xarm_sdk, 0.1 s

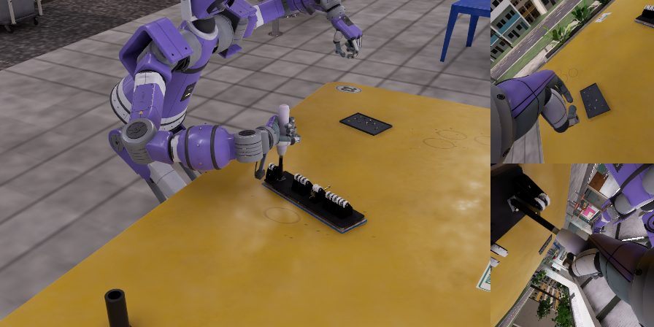R 551 -148 158, 64 76 -10, -77 64 -4, 0, tips 35 64 102, 20 38 67, 5 37 67, -10 35 60. L 453 327 202, 0 0 -100, -98 17 0, 1, tips 18 -35 107, 18 -59 108, 7 -43 74, -10 -40 66. Base. Camera 1275 -1522 905, -49 73 -48, 84 54 -3
right.set_servo_cartesian([551.0, -148.4, 157.6, -159.2, 83.7, -108.9])
right.set_gripper_position(0)
right.move_thumb(34.9, 64.1, 102.1)
right.move_index(20.1, 38.1, 67.0)
right.move_middle(5.5, 37.2, 66.6)
right.move_ring(-9.8, 35.5, 59.7)
left.set_servo_cartesian([452.6, 326.9, 202.5, -179.9, -0.2, -100.0])
left.set_gripper_position(9)
left.move_thumb(17.7, -35.0, 106.5)
left.move_index(18.2, -59.0, 107.7)
left.move_middle(6.7, -43.2, 73.5)
left.move_ring(-9.8, -40.3, 65.8)
base.move(0.0, 0.0, 0.0)

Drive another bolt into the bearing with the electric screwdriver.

right.set_servo_cartesian([551.6, -148.0, 150.7, -151.9, 85.0, -101.6])
right.move_thumb(34.3, 65.2, 101.4)
right.move_index(21.8, 47.3, 57.2)
right.move_middle(5.5, 46.8, 58.7)
right.move_ring(-10.5, 43.6, 52.9)
left.set_servo_cartesian([453.5, 326.6, 202.2, -179.9, -0.2, -100.0])
left.set_gripper_position(8)
left.move_thumb(17.6, -35.1, 106.5)
left.move_index(17.9, -58.8, 107.6)
left.move_middle(6.6, -43.3, 73.7)
left.move_ring(-9.8, -40.3, 65.9)
base.move(0.0, 0.1, 0.0)
